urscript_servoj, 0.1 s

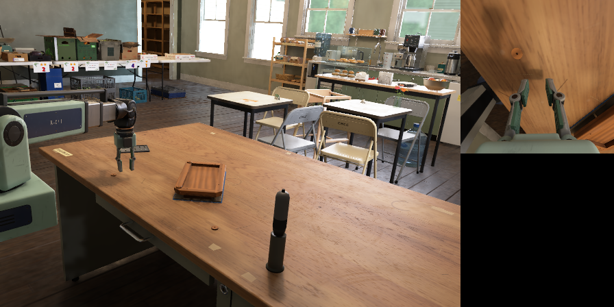R joints -29 84 67 69 0 -84 136, 567 291 51, 0 -1 -100, 96 -29 1, 32. Torso joints 610. Base. Camera -144 -962 578, 68 67 -31, 71 -70 6
servoj([-0.5144, 1.4690, 0.067, 0.069, -0.0085, -1.4745, 2.3778])
rq_move(171)
set_torso([0.610])
set_base([0.000, 0.000, 0.0000])

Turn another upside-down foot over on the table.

servoj([-0.5934, 1.4513, 0.076, 0.078, -0.0035, -1.4564, 2.4563])
